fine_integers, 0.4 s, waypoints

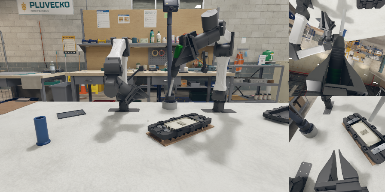R 242 -152 139, -23 73 -64, 95 31 2, 11. L 336 -26 299, 6 -91 -41, 98 12 -12, 35. Camera 1019 -143 312, -97 -3 -22, -3 100 0
24156,-15166,13854,-13745,-19205,-6631,1145,33569,-2552,29888,13585,16724,-10173,3517

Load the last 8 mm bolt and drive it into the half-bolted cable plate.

23938,-15203,10444,-9431,-24674,-4783,1146,36703,5649,27676,9867,19757,-6663,2472
